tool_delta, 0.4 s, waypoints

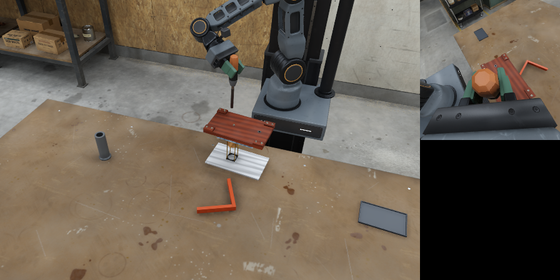R 88 618 1091, 62 48 -62, -71 0 -71, 29. Base. Camera 979, 0 65 76, 100 0 0

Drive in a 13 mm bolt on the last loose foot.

R481510479494500503471 B500500500
